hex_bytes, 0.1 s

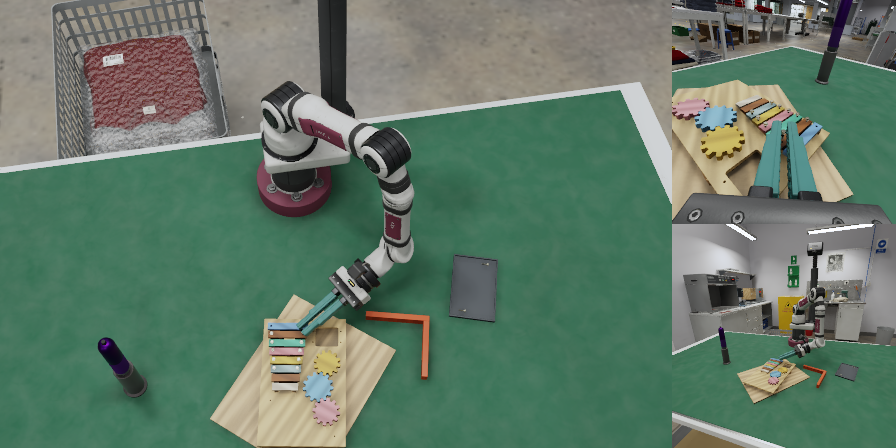R -73 1440 596, -76 30 -58, -62 -3 79, 6. Camera 1504, -1 87 50, 100 1 0

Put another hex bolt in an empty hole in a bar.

7E87F48048117ED7D6FF7
